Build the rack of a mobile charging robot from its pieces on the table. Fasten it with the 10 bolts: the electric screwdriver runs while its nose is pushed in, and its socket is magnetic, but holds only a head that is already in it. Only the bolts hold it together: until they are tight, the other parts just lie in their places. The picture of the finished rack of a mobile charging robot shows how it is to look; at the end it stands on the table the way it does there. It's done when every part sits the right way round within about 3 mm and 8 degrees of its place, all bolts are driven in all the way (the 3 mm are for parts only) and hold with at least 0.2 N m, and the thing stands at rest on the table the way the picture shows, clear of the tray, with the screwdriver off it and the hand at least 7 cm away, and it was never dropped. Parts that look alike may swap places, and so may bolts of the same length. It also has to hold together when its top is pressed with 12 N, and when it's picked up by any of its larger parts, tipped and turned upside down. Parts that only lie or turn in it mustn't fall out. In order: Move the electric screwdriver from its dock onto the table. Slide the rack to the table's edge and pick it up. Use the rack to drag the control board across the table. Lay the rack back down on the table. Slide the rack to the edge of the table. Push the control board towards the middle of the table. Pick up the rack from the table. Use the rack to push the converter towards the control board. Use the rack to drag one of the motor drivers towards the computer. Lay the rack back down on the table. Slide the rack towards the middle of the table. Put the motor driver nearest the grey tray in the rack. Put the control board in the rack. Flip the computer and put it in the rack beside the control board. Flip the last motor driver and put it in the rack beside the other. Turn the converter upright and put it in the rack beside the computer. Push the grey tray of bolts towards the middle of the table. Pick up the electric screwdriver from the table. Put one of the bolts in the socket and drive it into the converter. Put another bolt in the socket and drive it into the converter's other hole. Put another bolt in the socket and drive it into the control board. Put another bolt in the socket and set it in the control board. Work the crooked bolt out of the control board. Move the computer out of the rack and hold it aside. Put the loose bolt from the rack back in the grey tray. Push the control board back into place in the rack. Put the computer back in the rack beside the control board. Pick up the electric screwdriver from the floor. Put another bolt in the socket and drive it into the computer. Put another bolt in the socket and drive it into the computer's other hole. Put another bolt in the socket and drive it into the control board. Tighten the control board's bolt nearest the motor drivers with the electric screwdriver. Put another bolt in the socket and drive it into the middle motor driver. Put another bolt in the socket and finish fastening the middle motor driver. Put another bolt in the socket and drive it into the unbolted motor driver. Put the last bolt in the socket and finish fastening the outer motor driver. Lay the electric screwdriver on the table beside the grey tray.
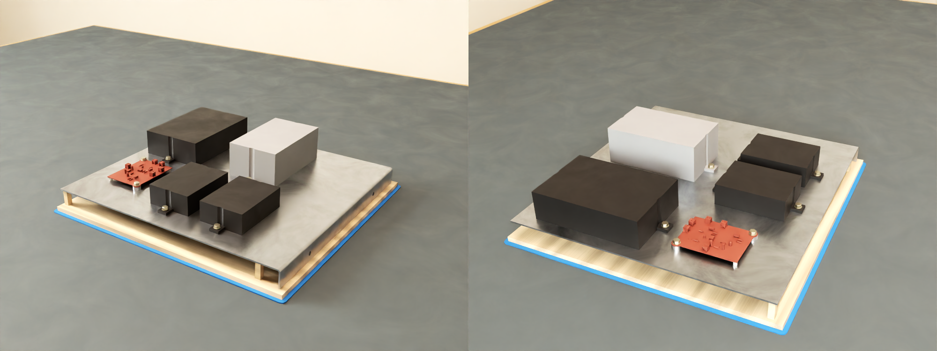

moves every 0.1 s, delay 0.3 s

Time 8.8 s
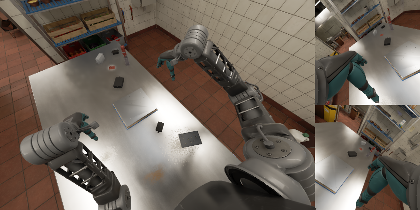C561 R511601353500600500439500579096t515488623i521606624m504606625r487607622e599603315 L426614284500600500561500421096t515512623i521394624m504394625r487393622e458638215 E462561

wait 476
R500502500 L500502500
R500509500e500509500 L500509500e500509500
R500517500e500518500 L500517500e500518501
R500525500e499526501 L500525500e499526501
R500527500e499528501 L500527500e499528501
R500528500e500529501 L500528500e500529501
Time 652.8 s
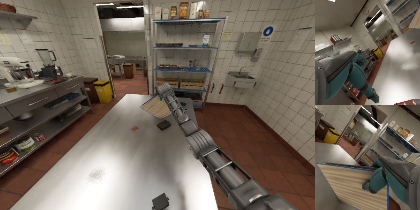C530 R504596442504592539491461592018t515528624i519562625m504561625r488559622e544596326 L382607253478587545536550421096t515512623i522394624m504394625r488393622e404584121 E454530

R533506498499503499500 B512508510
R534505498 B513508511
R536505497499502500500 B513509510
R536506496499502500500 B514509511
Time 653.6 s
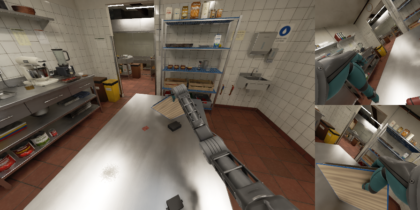C531 R531601440506592539496461592018t515528624i519562625m504561625r488559622e562609325 L382611253478587545535550421096t515512623i522394624m504394625r488393622e404588121 E454530

R540506494498503499500 B515509512
R540506493499502500500 B516509512
R540506493499502500500e527506494 B516509512
R539506493499503500500r501494498 B516509512
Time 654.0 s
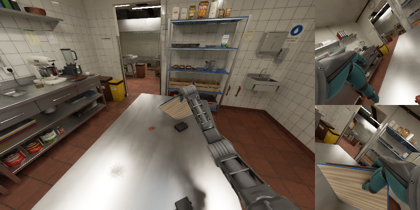C530 R548598440507592539500461592018t515528624i518562625m504561625r487559622e573609326 L384608256478586545535550421096t515512623i522394624m504394625r488393622e406585123 E454530

R539506492499503500500 B516509513
R540506491499503500500 B516508513
R539506490498503499500 B517508512
R539506491498503499500e522503490 B517508512
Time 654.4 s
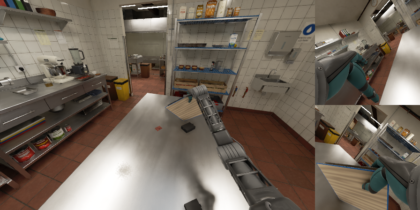C530 R563597437509592538503461592018t515528624i518562625m504561625r487559622e583610323 L383607255478587545535550421096t515512623i522394624m504394625r488393622e404584123 E454530

R538506490499503500500 B516509512
R537506489r501493497 B516508512
R537506488499502500500 B516507512
R537505490499503500500 B516507512
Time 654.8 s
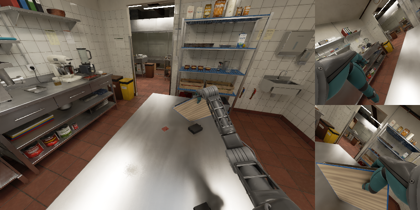C530 R579597432510592538507462592018t514528624i518562625m504561625r487559622e592612318 L383607255478586545535550421096t515512623i522394624m504394625r488393622e404584122 E454530

R536505490499503500500r501494498 B515507512
R535506488498503500500 B515507511
R534506488 B515507511
R533505488499502499500 B515506511
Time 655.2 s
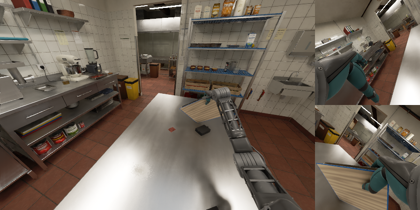C530 R594597428511592538509461592018t514528624i518562625m504561625r487559622e599615314 L384607254478586545536550421096t515512623i522394624m504394625r488393622e406584122 E454530

R531505489499502500500 B515506511
R530505489499503500500e509504493 B514506510
R529506488 B513505510
R528506488499502500500m501489495r501493497 B513504509
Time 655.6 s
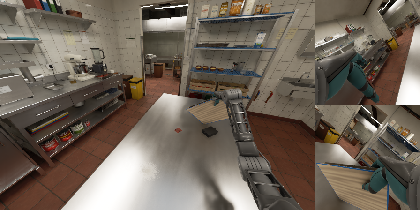C530 R604596426512592537512462592018t514528624i518562625m504561625r487559622e598616315 L380606257478586545536550421096t515512623i522394624m504394625r488393622e402583126 E454530

R528505489499502500500 B512505509
R525506490 B512505508
R523506489499502500500t501544477 B511504508
R522505491 B511503508
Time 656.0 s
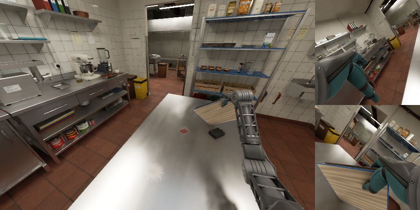C531 R619595417514592537515461591018t514528624i518562625m504561625r487559622e604617308 L384605253478587545536550421096t515512623i522394624m504394625r488393622e405582121 E454530

R522505492498502500500r501494498 B510503507
R519506492 B509503507
R517506491499501500500 B508503506
R515506492499501500500 B507503506
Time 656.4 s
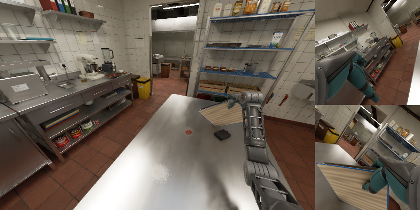C531 R628599415514592537516461591018t514528624i518562625m504561625r486559622e606622308 L385609252478586545537550422096t515512623i522394624m504394625r488393622e409586121 E454530

R515506494r501493497 B507502504
R513505495499501500500 B506502504
R511505496 B505502504
R509506495499501500500t502544477 B504501503
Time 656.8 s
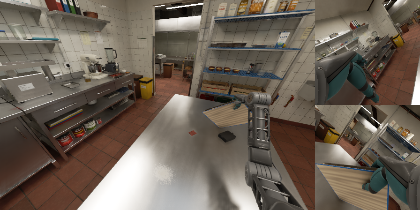C531 R638596410516592536519462590018t514528624i518562625m504561625r486559622e607620305 L385606256479587545535550421096t515512623i522394624m504394625r488393622e405584124 E454530

R507506496 B503501502
R506505499 B503501502
R504506499
R502506499
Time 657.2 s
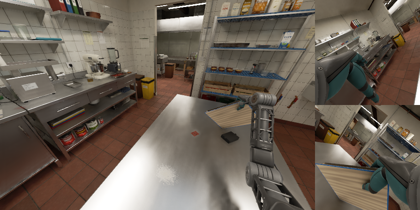C531 R641597409516592536519461590018t514528624i518562625m505561625r486559622e608620306 L385607254478587545536550421096t515512623i522394624m504394625r488393622e407584123 E454530

hold
R501506500
hold
hold
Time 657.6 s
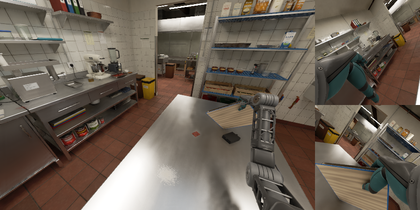C531 R643597408516592536519461590018t514528624i518562625m505561625r486559622e608620305 L385606255478586545536550421096t515512623i522394624m504394625r488393622e407584122 E454530

hold
hold
Ri501473487
hold
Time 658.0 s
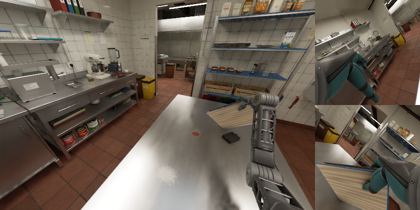C531 R643597408516592536519461590018t514528624i518562625m505561625r486559622e608620305 L385607254478587545536550421096t515512623i522394624m504394625r488393622e407584123 E454530

Ri500473488
Rt503545477i498476489m500489495
R500497499501500500500i498477490
Ri497478490
Rt504546477i494480491
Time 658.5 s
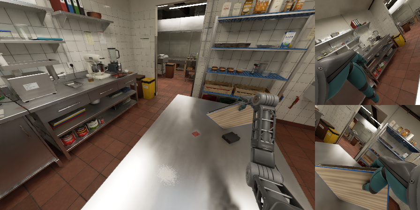C531 R643597408516592536520461590018t513528624i522561625m505561625r487560622e608620305 L385607254478587545536550421096t515512623i522394624m504394625r488393622e407584123 E454530

R500497501t506546477i494482492
Ri496479491
Rt507546477i498477490
hold
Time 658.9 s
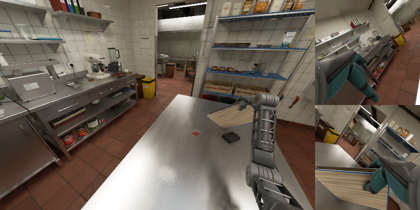C531 R643596408516592537520461590018t512527624i524560625m505561625r486562623e608621306 L385606254478587545536550421096t515512623i522394624m504394625r488393622e407584123 E454530

Ri500475489
Ri503473488
hold
Ri498475489
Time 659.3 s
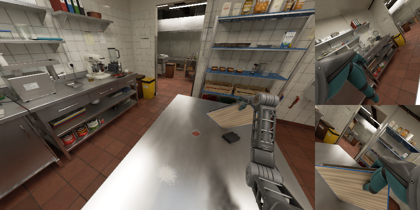C531 R643596408516592536520461590019t512528624i517562625m504561625r486559622e608620306 L385606254478587545536550421096t515512623i522394624m504394625r488393622e407584123 E454530

Ri500474488
hold
Rt505545477
hold
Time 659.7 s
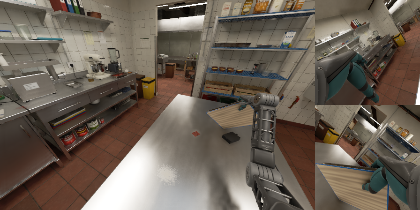C531 R643596408516592537520461590019t514528624i520562625m504561625r486559622e608620306 L385606254478587545536550421096t515512623i522394624m504394625r488393622e407584123 E454530

hold
hold
Rt506545477
hold
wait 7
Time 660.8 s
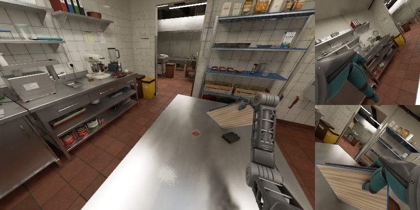C531 R643596408516592537520461590019t514528624i520562625m505561625r487559622e608621306 L385607254478587545536550421096t515512623i522394624m504394625r488393622e407584123 E454530

hold
hold
Rm500490496
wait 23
Rt506546476
hold
hold
hold
hold
hold
hold
hold
Rr502494498
hold
hold
hold
Ri499473487
hold
hold
Rt506545476i497475488r500494498
hold
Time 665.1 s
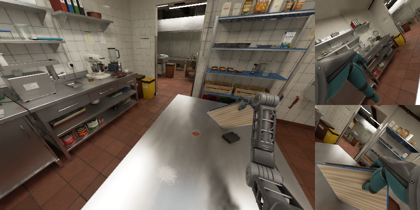C531 R643596408516592537520461590019t515528624i521562625m504561625r488559622e608621306 L385607254478587545536550421096t515512623i522394624m504394625r488393622e407584123 E454530

Rt506546476
Ri500472487
Rt504544477
hold
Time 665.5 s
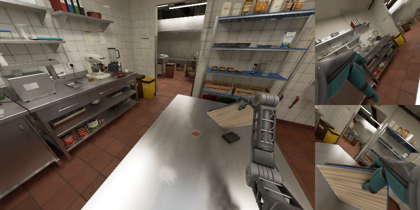C531 R643596408516592537520461590018t515528624i519562625m504561625r487558622e608621306 L385607254478587545536550421096t515512623i522394624m504394625r488393622e407584123 E454530

Ri498472487
hold
Rt503545477
Re504498498
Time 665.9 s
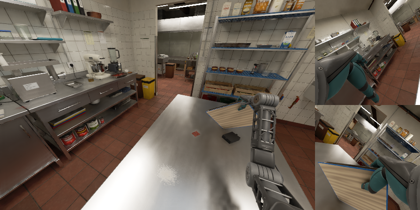C531 R643596408516592537520461590018t517528624i522563626m504560625r487558622e608621306 L385607254478587545536550421096t515512623i522394624m504394625r488393622e407584123 E454530

Re512496493
Re518494489
Rt502545477e520493488
Re519492488
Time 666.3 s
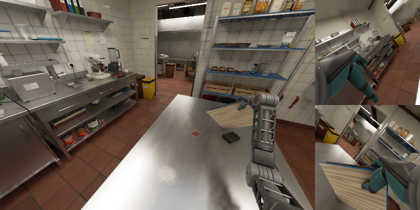C531 R643596408516592537520461590018t517528624i521563626m504561625r487558622e609620305 L385606254478587545536550421096t515512623i522394624m504394625r488393622e407584123 E454530

Re518491488
Rt502544477e517490488
Re517489489
Re516488489
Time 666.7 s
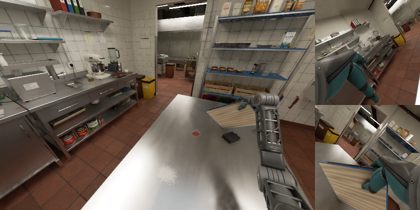C531 R643596408516592536520461590018t517528624i521563626m504561625r487558622e616618300 L385607254478587545536550421096t515512623i522394624m504394625r488393622e407584123 E454530

Re515488489
Re515487490
Re512489492
hold
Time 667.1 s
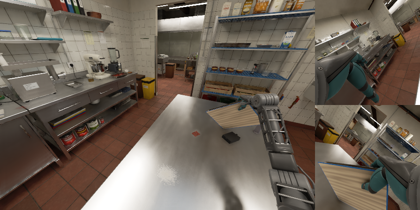C531 R643596408516592536520461590018t517528624i521563626m504561625r487558622e623614296 L385607254478587545536550421096t515512623i522394624m504394625r488393622e407584123 E454530

hold
hold
Rt502544477
hold
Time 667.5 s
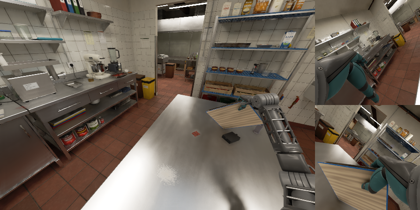C531 R643596408516592537520461590018t517528624i521563626m504561625r487558622e628610292 L385606254478587545536550421096t515512623i522394624m504394625r488393622e407584123 E454530

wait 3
Rt501544477
Rm500490495 L500502501
L500506501e500506500
R500497501r501494498 L500509501
Re501505506 L501512500e500513500
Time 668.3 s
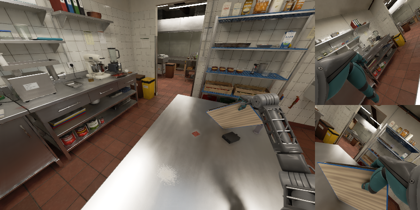C531 R643596408516592537520461590018t516528624i521563626m504561625r487558622e628610292 L385607254478587545536550421096t515512623i522394624m504394625r488393622e407584123 E454530

Re501507507 L501514500e500516500
Re500509508 L501519500e500520500
R501497500t502544478e499508508 L500518501e500520500
Re499509508 L500520501e500521500
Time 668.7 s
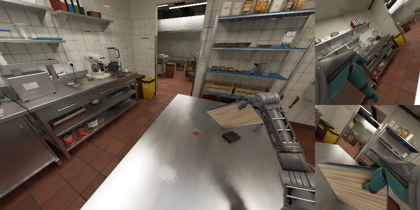C531 R645596405516592537520461590018t515528624i521563626m503561625r487559622e629610291 L386609253478586545535550421096t515512623i522394624m504394625r488393622e408586121 E454530

Re499509509 L500522501e500522500
Re499509509 L501522501e500522500
Re499508509 L501522501e500521500
Re498508508 L500521501e500521500
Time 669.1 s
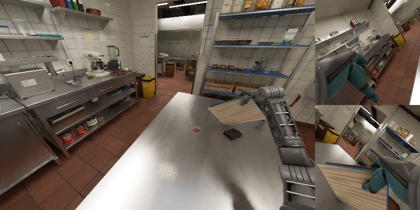C530 R643586408516592536520461590018t515528624i521563626m503561625r487559622e627605296 L385608256478587545535550421096t515512623i522394624m504394625r488393622e406585124 E454530

L500518500e500519500
L500517501e500517500
R500498501t503545477 L500514501e500515500
L501512501
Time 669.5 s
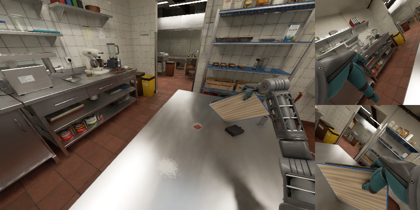C530 R644576410516592537519461590019t515528624i521563625m503561625r487559622e629599302 L387607256478586545536550421096t515512623i522394624m504394625r488393622e409584124 E454530

L501509501e500508500
hold
L500503501
hold
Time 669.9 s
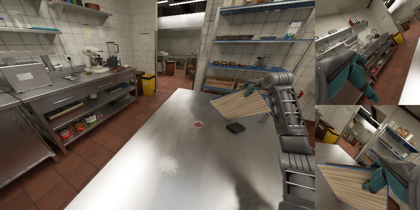C530 R644570408516592536521461590019t515528624i521563625m503561625r487559622e626595302 L385606257479587545535550421096t515512623i522394624m504394625r488393622e405583125 E454530

hold
hold
Rt503544477
hold
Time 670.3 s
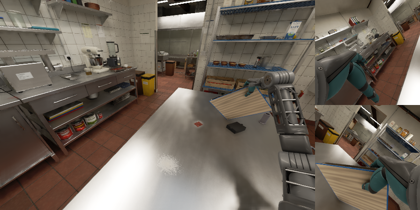C530 R644568408516592536521461590019t515528624i521563625m503561625r487559622e626594302 L385606257478587545535550421096t515512623i522394624m504394625r488393622e405583125 E454530

Ri498472486
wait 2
Ri498472487
hold
Rr501493497
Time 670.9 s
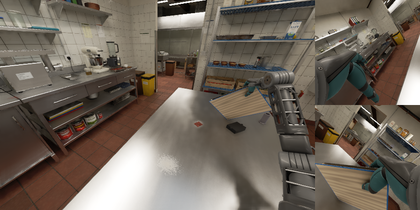C530 R644568408517592536521461590018t515528624i522562625m503561625r488559622e626594302 L385606257479587545535550421096t515512623i522394624m504394625r488393622e405583125 E454530

Rt503544478
hold
hold
hold
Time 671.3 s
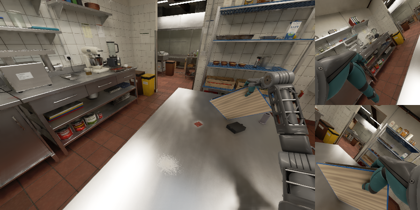C530 R644568408516592536521461590018t515528624i519562625m503561625r488558622e626594302 L385606257479587545535550421096t515512623i522394624m504394625r488393622e405583125 E454530

hold
hold
hold
hold
hold
hold
hold
hold
hold
hold
Rr500494498
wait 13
Rt501537484i501476490m501492497
R500498501499500500500t499530489i501480492m501494498r501496498
Rt497522493i500485495m501497499r501497499
R500498501498500500500t497517496i498491497m501499500r501497499
R501498501498500501500t500514496i499494498m501500500r500497499
R501498501498500501500t501512497i499495498
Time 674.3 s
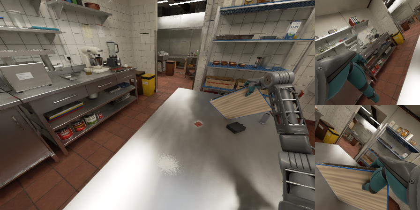C530 R644568408516592536521461590019t514527625i523561625m504561625r487559622e626593302 L385606257479587545535550421096t515512623i522394624m504394625r488393622e405583125 E454530

R501499501t502511498i499496499
R500500501t502510498i500497499
R500501501t502509498i500498499
R501502501r501498499
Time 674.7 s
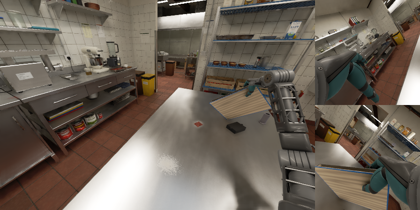C530 R645568408516593533521464591021t512525625i521561625m505562626r487560623e626592303 L385606257479587545535550421096t515512623i522394624m504394625r488393622e405583125 E454530

R501503502m499500500 L500500500
R501504502t502508499i500498500
R500505501r500499500
R501505501m500499499
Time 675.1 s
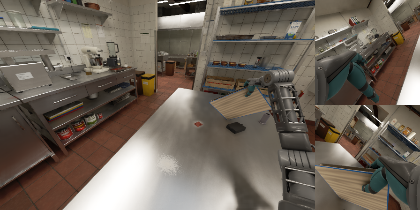C530 R644568408516593533521464591022t513525625i521561625m505561626r487559622e626592303 L385606257479587545535550421096t515512623i522394624m504394625r488393622e405583125 E454530

R501506502t501507499
R501507502
hold
hold
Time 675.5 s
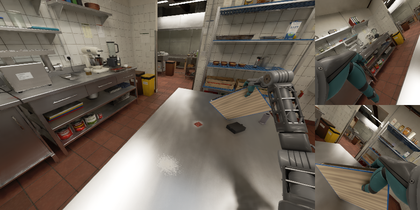C530 R644569408516593534521464591022t514525625i521562625m504561625r487559622e626592303 L385606257479587545535550421096t515512623i522394624m504394625r488393622e405583125 E454530

hold
hold
hold
hold
hold
